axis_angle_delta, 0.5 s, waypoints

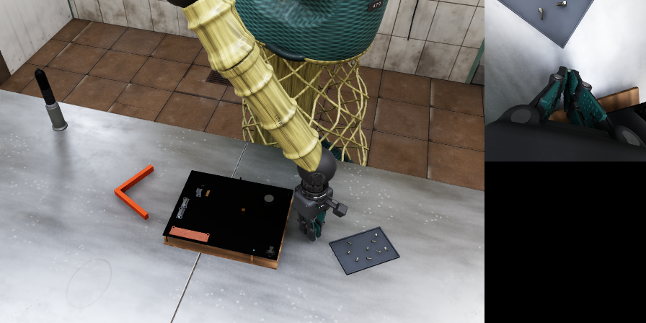R 511 -489 783, 5 1 -100, 2 -100 -1, 7. Base. Camera 959 -1036 1762, -55 41 -73, 60 80 0

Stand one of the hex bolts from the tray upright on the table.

position: 0.0 0.1 0.0; rotation: -0.01 0.96 -0.27 0.8; gripper: 0.8
